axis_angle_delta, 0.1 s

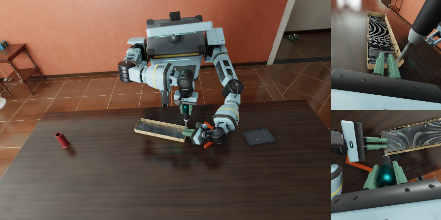R 522 32 173, 1 0 -100, -27 -96 0, 34. L 560 24 46, -50 -76 -41, -84 55 0, 9. Base. Camera 1240 -22 887, -72 -5 -69, 0 100 -8

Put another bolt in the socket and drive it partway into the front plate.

right position: -0.1 0.0 0.1; gripper: 2.0
left position: 0.0 0.0 0.0; gripper: 1.0
